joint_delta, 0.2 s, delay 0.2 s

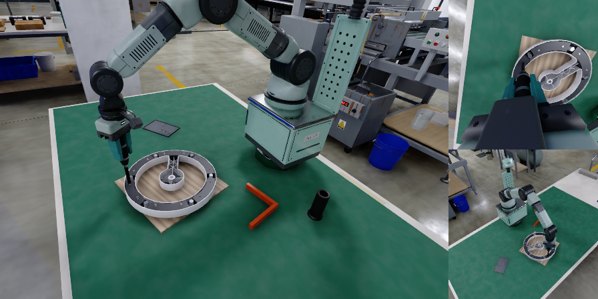R joints 2 54 -3 75 4 51 48, 591 -68 169, 0 0 -100, -81 -59 0, 29. Camera 659 572 616, -45 -68 -58, -85 52 6

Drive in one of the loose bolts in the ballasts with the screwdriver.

R499501499503499495501471
